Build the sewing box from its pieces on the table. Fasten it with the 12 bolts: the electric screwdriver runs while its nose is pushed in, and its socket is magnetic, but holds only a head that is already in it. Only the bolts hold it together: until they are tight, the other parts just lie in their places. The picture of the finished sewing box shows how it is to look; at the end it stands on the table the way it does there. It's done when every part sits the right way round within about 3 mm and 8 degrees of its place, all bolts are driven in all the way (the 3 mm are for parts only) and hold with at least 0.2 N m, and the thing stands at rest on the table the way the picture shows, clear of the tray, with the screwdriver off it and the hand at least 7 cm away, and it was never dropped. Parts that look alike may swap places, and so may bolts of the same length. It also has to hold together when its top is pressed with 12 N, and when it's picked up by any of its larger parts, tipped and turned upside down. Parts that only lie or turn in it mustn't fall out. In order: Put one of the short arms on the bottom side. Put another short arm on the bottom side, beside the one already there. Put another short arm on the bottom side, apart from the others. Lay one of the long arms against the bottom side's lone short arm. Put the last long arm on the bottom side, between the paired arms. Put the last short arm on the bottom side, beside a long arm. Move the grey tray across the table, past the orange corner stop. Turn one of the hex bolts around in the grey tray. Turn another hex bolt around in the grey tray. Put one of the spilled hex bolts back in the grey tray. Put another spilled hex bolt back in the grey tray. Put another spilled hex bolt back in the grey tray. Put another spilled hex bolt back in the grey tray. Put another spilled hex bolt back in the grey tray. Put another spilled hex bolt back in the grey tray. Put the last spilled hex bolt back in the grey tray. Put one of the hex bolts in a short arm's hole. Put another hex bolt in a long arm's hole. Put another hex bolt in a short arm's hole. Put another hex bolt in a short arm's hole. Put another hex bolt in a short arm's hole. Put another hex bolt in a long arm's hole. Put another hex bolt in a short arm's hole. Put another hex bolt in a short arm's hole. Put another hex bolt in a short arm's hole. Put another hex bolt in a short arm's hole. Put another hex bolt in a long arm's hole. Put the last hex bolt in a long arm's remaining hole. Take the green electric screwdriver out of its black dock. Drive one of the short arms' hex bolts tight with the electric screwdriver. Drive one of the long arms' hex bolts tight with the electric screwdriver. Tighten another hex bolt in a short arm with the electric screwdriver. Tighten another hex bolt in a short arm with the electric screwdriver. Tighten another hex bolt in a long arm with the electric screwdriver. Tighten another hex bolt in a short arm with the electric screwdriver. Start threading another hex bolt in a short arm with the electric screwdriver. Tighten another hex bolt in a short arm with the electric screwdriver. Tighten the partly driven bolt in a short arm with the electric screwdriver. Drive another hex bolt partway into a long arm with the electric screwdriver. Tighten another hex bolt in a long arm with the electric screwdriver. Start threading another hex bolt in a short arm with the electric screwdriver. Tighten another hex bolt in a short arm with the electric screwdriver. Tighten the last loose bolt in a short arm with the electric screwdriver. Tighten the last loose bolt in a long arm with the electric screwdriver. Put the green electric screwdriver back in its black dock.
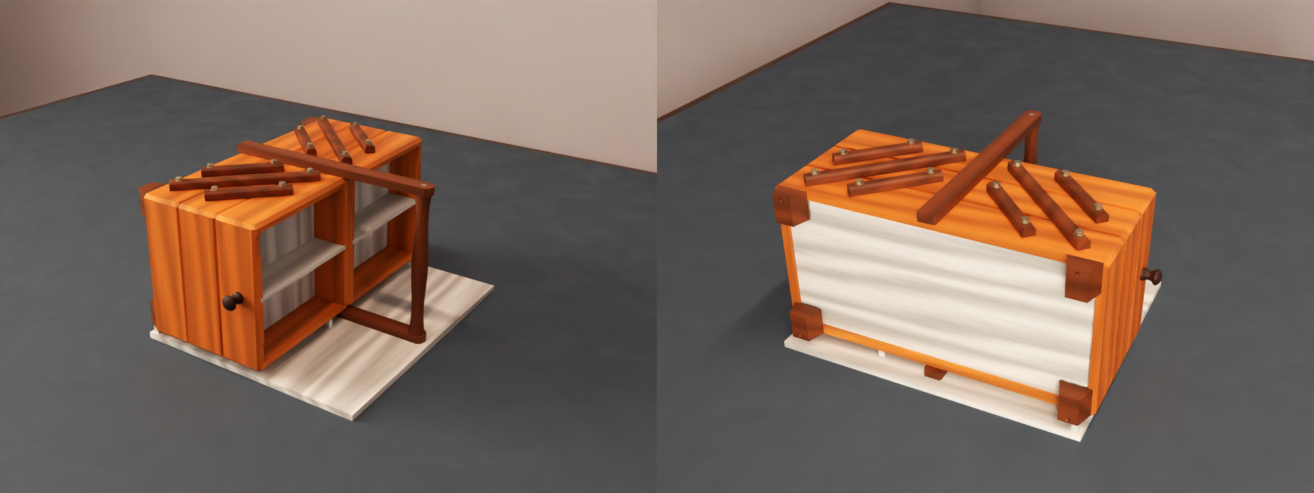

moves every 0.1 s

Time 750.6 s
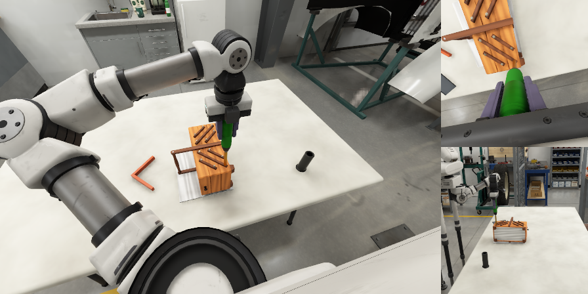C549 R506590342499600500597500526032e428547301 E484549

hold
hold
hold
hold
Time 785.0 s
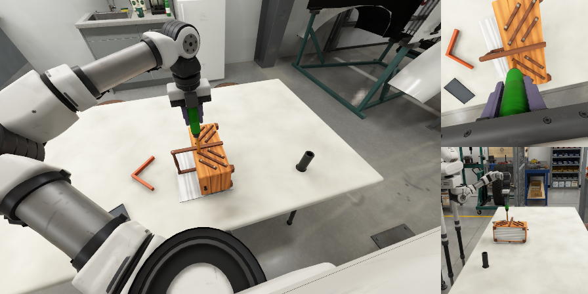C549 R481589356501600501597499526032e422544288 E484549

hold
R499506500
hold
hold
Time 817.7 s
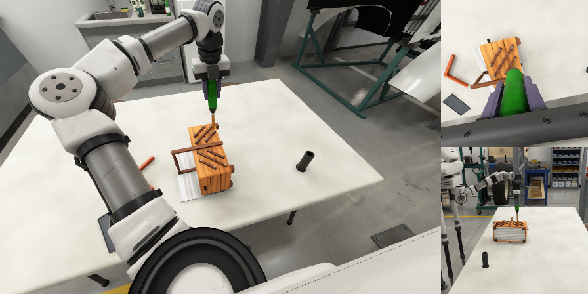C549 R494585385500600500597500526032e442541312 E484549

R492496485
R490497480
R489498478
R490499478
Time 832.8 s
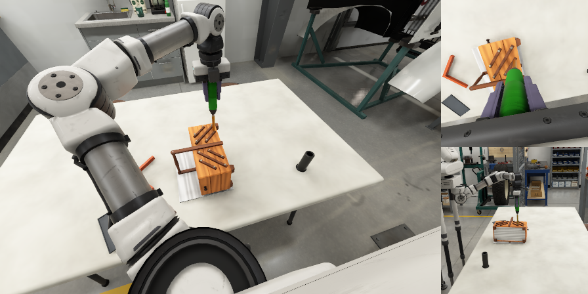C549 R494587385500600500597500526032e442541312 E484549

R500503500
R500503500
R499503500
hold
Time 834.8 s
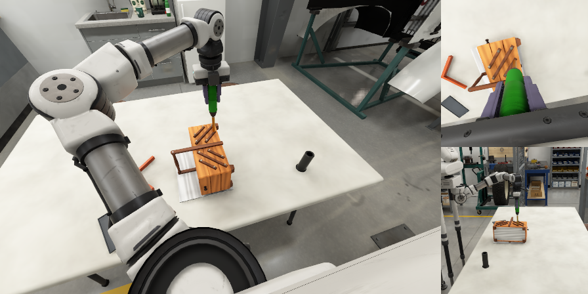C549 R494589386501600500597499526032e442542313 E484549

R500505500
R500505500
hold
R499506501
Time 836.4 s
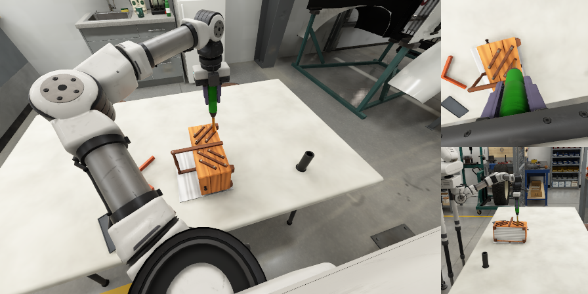C549 R494590386501600500597499526032e441542313 E484549

hold
hold
hold
hold
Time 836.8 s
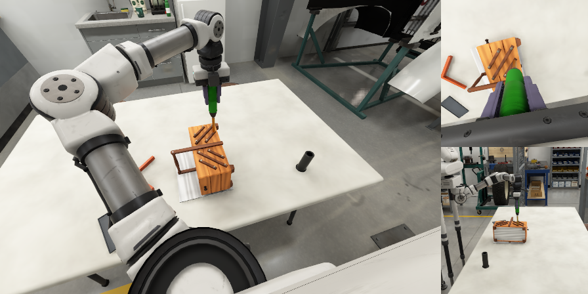C549 R494590386501600500597499526032e441542313 E484549

R500506500
hold
hold
hold
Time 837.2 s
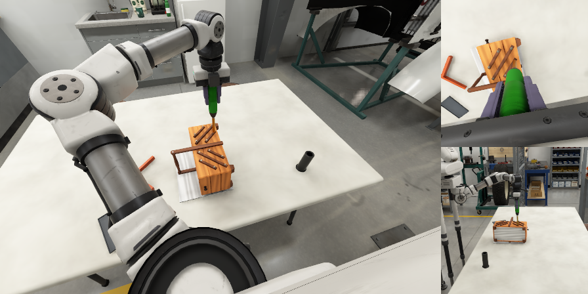C549 R494590385500600501597500526032e441542313 E484549

R499506501
hold
hold
hold
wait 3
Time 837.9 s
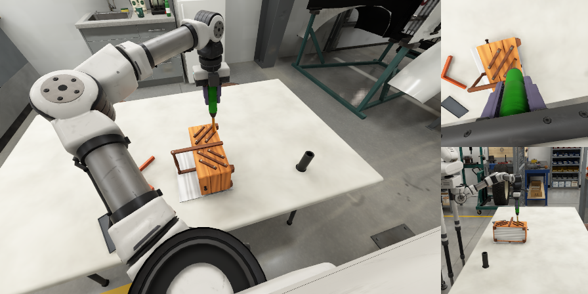C549 R494590386500600500597499526032e441542313 E484549

Re502491497
hold
hold
hold
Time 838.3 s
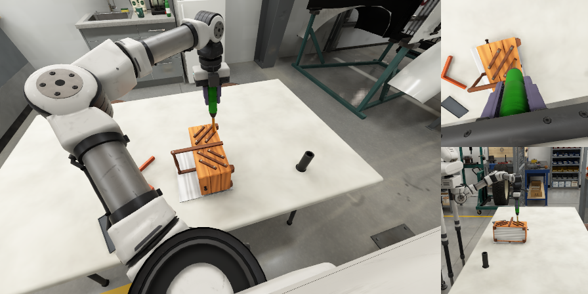C549 R494590386500600500597499526032e442540312 E484549

hold
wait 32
R499504500
R499501500e499505502
R500497500e498509503
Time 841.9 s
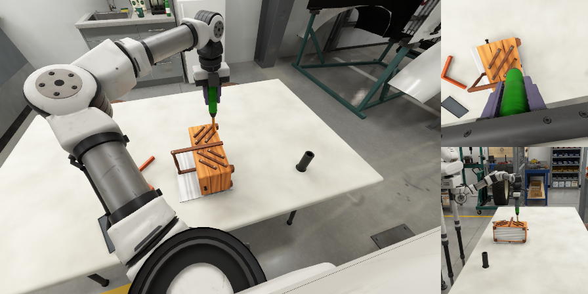C549 R494590385501600500597499526032e442540312 E484549

R500492500
R499489501e501502502
R500485500
R500488502
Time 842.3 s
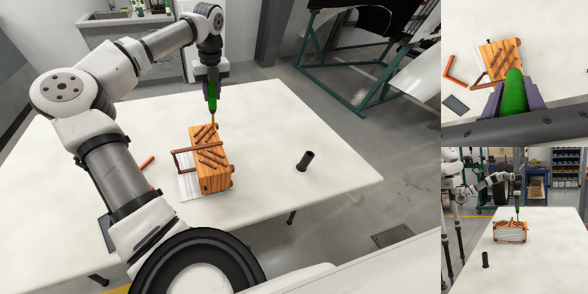C549 R494586385500600500597500526032e442541312 E484549

R498492508
R497496513
R496498516
R496499515
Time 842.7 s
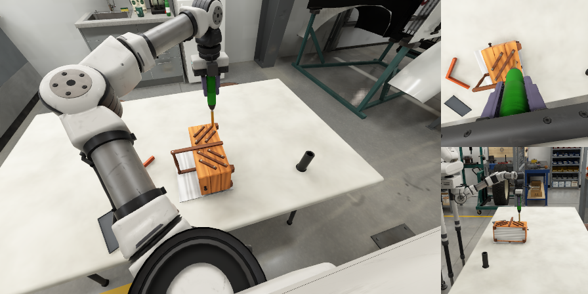C549 R493584390500600500597500526032e445541315 E484549

R497500510
R498501505
hold
hold
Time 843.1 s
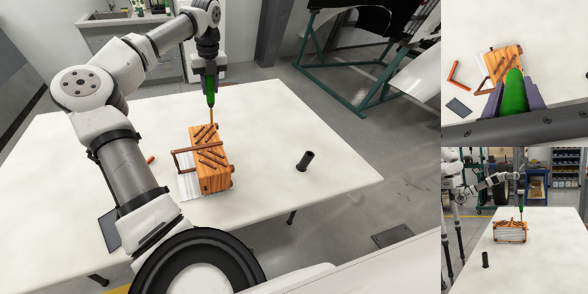C549 R492584393500600500597500526032e446542316 E484549

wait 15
R500499500
R499500502
R499502504
R498503505
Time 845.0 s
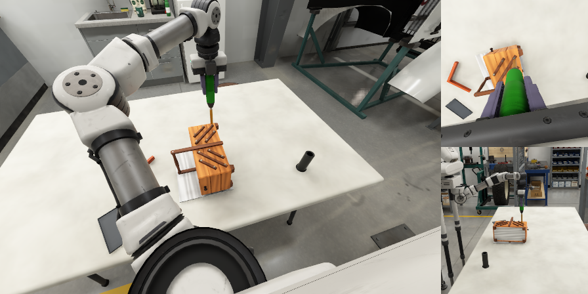C549 R492585394500600500597500526032e447542317 E484549

R498503505
R498502503
R499502501
hold
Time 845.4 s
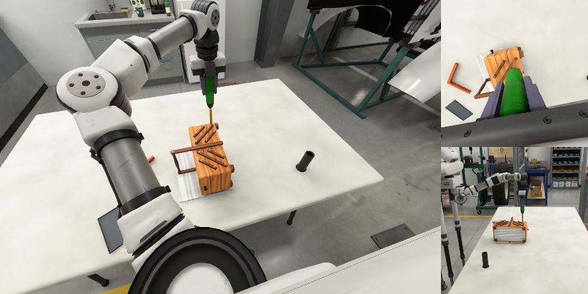C549 R491587395500600500597500526032e447543318 E484549

R500501499
hold
hold
hold
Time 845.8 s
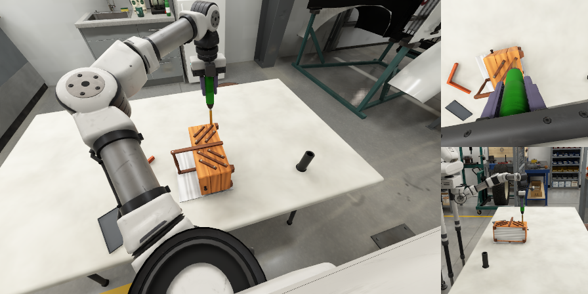C549 R491587395500600500597500526032e447543317 E484549

hold
R500498500
R500498501
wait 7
R501499499
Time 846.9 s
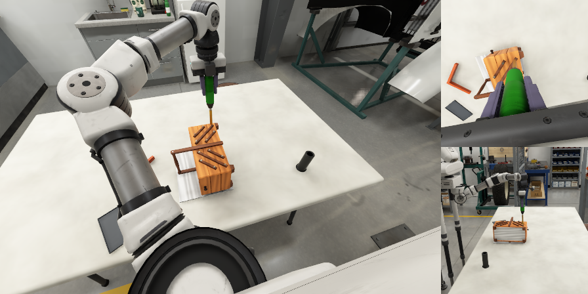C549 R491587395500600500597500526032e447543318 E484549

R501500500
R501501500
R500502500
R500503500
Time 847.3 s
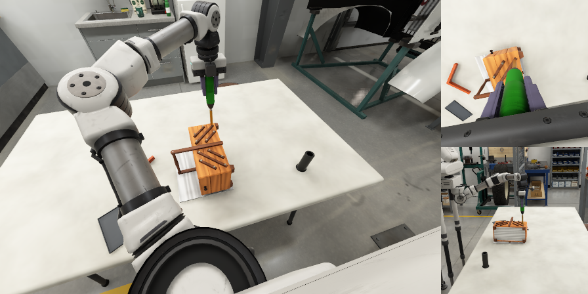C549 R491587395500600501597500526032e447543318 E484549

R500504500
R500505500
hold
hold
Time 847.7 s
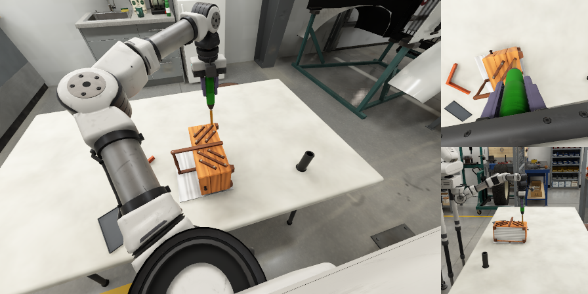C549 R492588395500600501597499526032e447544318 E484549

hold
hold
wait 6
R500503500
R499504500
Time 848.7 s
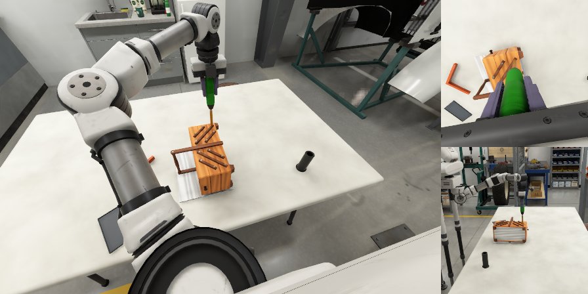C549 R492588395500600500597500526032e447544318 E484549

R499505500
hold
R500504500
hold
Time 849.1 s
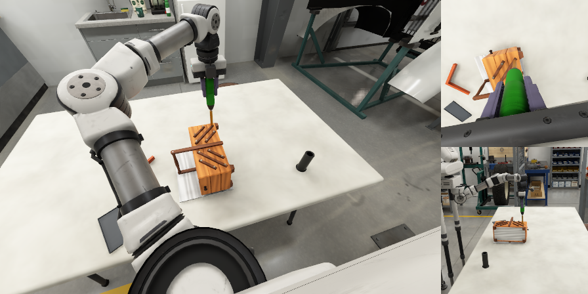C549 R492588395500600501597499526032e447544318 E484549

hold
hold
hold
hold
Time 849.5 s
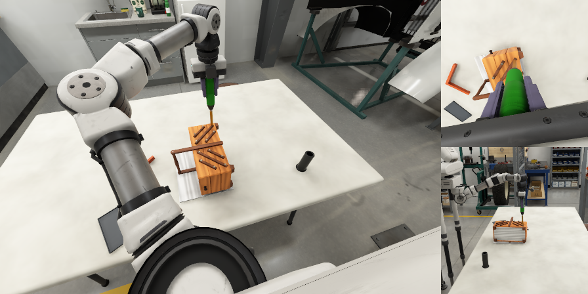C549 R492588395500600501597500526032e447544318 E484549

hold
hold
hold
hold
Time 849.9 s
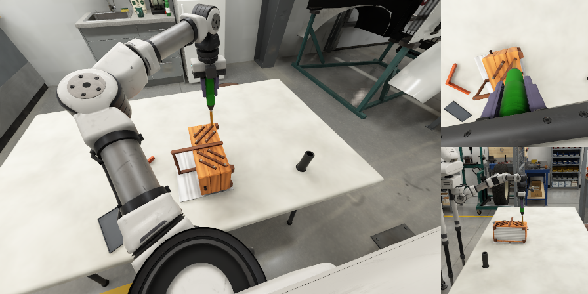C549 R492588395500600501597500526032e447544318 E484549

hold
hold
hold
hold
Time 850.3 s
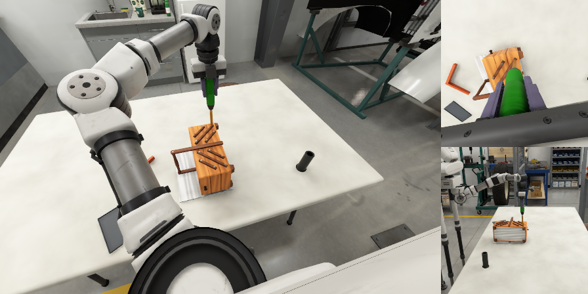C549 R492589395500600501597500526032e447544318 E484549

hold
hold
hold
R500502500
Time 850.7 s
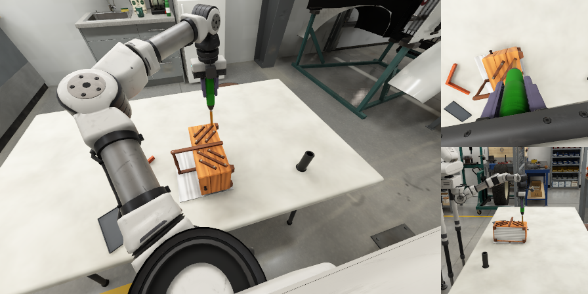C549 R492589395500600501597500526032e447544318 E484549

R500500500
R500499500
R500498500
hold
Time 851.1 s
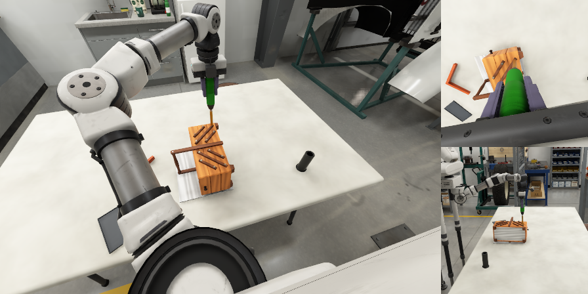C549 R492588395500600500597500526032e447544318 E484549

hold
hold
hold
hold
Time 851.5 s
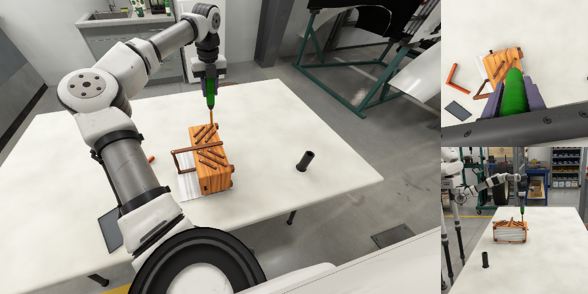C549 R492588395500600500597500526032e447544318 E484549

hold
R500496499
R500493499
R500490499
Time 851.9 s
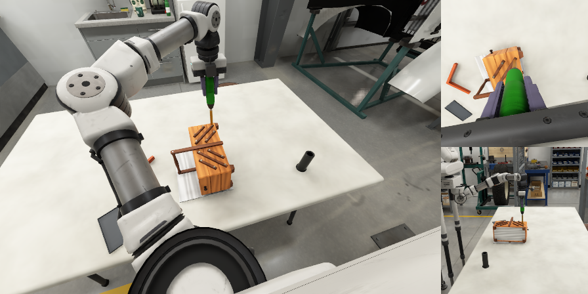C549 R492587395500600500597500526032e447543317 E484549

R500491498
R498493494
R494495489
R489496481
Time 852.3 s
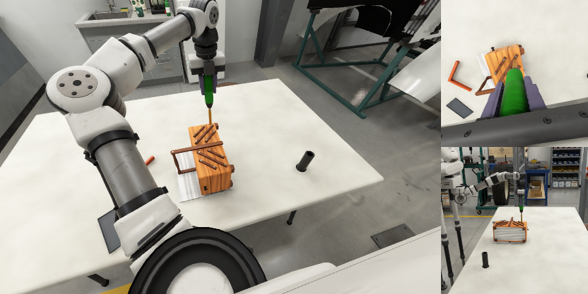C549 R490584392500600500597500526032e445542316 E484549

R486497474
R483497469
R482497466
R483499466
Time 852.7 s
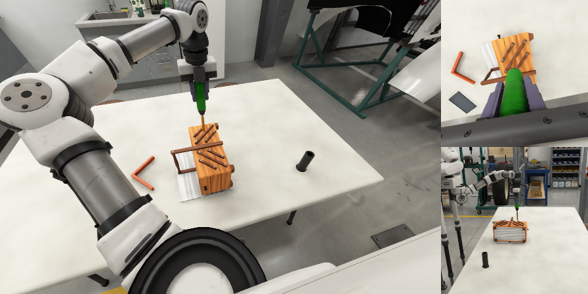C549 R484584381500600501597500526032e436540305 E484549

R485500469
R487501475
R490500480
R493501486
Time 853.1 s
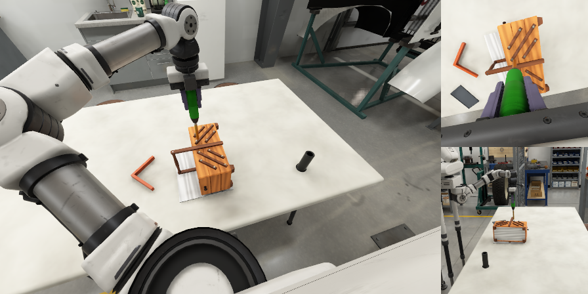C549 R478584369500600501597500526032e428539296 E484549

R496501492
hold
R500500499
hold
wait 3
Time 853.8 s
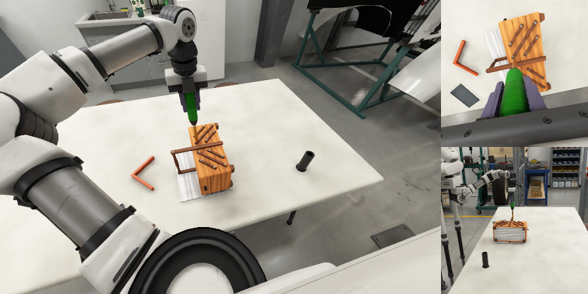C549 R478585368500600500597500526032e427540294 E484549

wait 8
R499499502
R497500504
R496502506
R497503506
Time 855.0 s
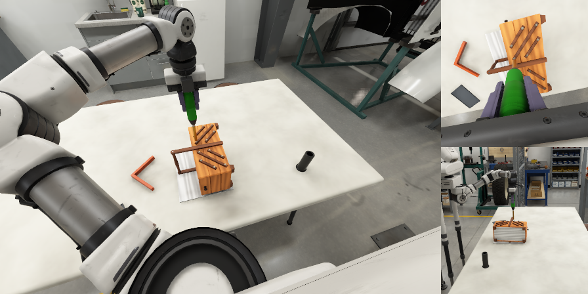C549 R477586369500600500597500526032e427540294 E484549

R499503504
R500502502
R500502500
hold
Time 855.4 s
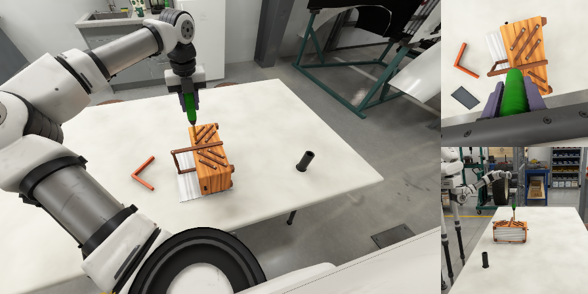C549 R476587370500600500597500526032e427541295 E484549

R500501499
R501501500
R502501500
R503502499
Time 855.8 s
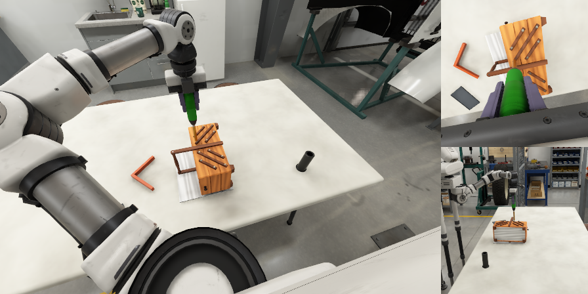C549 R477587370500600500597500526032e427541295 E484549

hold
R500503500
R500503500
R500504500
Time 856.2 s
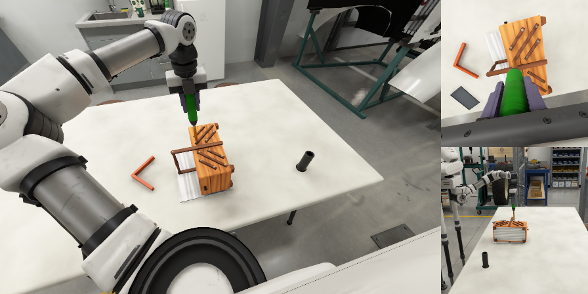C549 R477587370500600501597500526032e427541296 E484549

hold
hold
hold
hold
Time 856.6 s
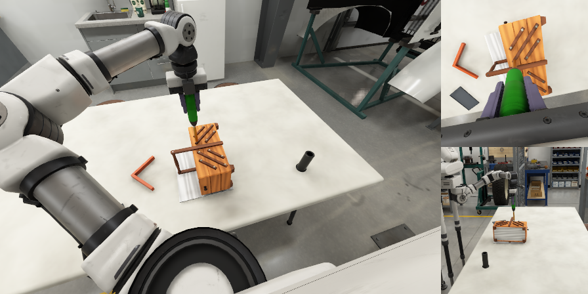C549 R477588370500600501597500526032e427541295 E484549

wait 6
R500503500
R500504499
R500504499
R500504499
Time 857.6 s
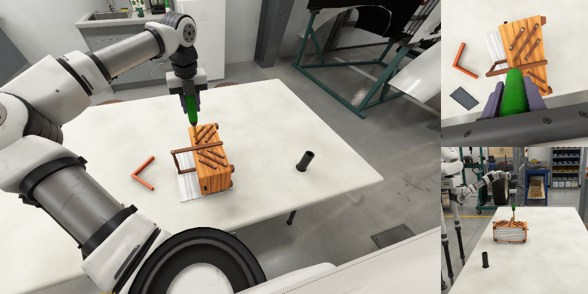C549 R477588370500600501597500526032e427541295 E484549

hold
R500504500
hold
hold
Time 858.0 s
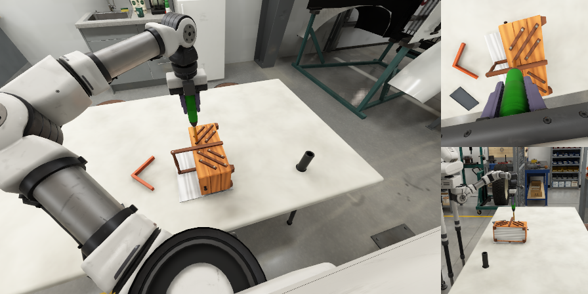C549 R477588370500600501597500526032e427541295 E484549

hold
hold
hold
hold
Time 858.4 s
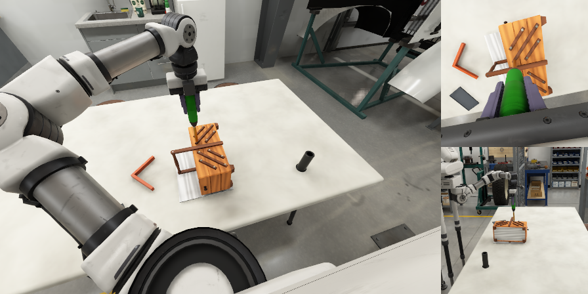C549 R477588370500600501597500526032e427541295 E484549

hold
hold
hold
hold
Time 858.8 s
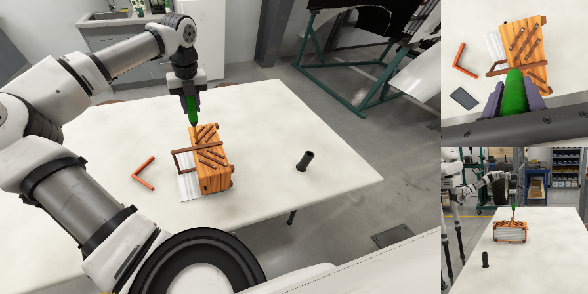C549 R477588370500600501597500526032e427541295 E484549

hold
hold
R500504499
hold
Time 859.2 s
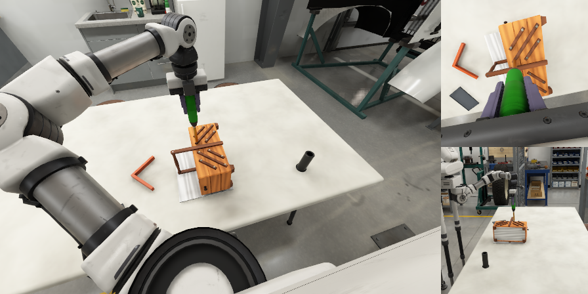C549 R477589370500600501597500526032e427541295 E484549

R500505499
hold
R500505500
hold
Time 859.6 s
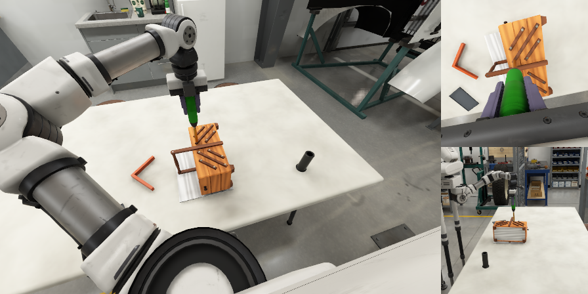C549 R477589370500600501597500526032e427542295 E484549

R500505500
hold
R500505500
hold
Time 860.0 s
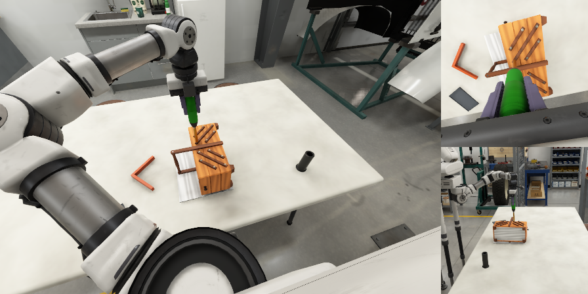C549 R477589370500600501597500526032e427542295 E484549

R500505500
hold
R500506499
hold
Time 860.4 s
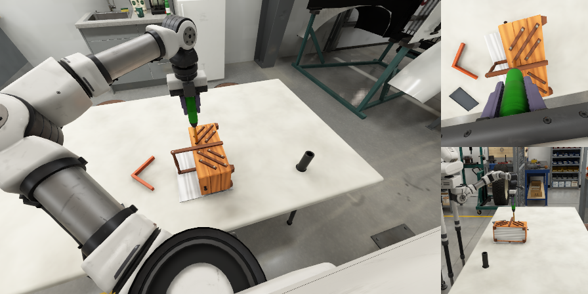C549 R477590370500600501597500526032e427542295 E484549

hold
hold
hold
hold
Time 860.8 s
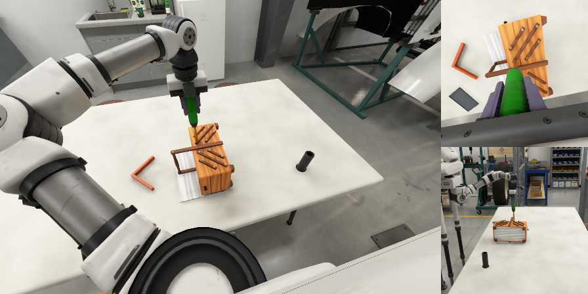C549 R477590370500600501597500526032e427542295 E484549

hold
R500506500
hold
hold
